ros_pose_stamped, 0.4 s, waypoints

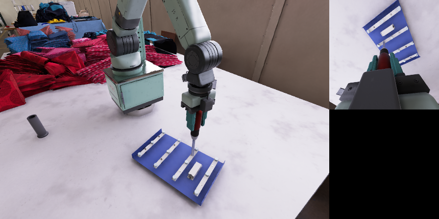R 477 3 195, 0 0 -100, -5 -100 0, 35. Camera 772 -308 553, -69 44 -58, 56 83 -3
pose: {position: {x: 0.4773, y: 0.0026, z: 0.1953}, orientation: {x: 1.000, y: -0.027, z: 0.001, w: 0.000}}
gripper: {position: 0.0346}

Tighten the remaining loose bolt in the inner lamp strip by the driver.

pose: {position: {x: 0.4767, y: 0.0028, z: 0.1921}, orientation: {x: 1.000, y: -0.027, z: 0.001, w: 0.000}}
gripper: {position: 0.0245}
